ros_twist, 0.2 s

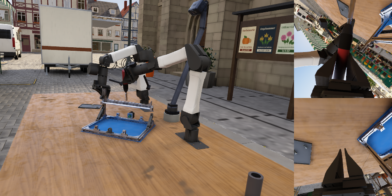R 354 -227 92, 15 16 -98, -22 97 13, 10. L 268 -115 228, 63 -71 -30, 58 70 -43, 31. Camera 655 1112 408, -39 -90 -21, -92 39 5

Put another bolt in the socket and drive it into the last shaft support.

right_twist: {linear: {x: 0.094, y: -0.176, z: -0.039}, angular: {x: -0.24, y: 0.10, z: -0.11}}
right_gripper: {position: 0.011}
left_twist: {linear: {x: 0.118, y: -0.179, z: -0.045}, angular: {x: -0.52, y: 0.36, z: -0.15}}
left_gripper: {position: 0.021}
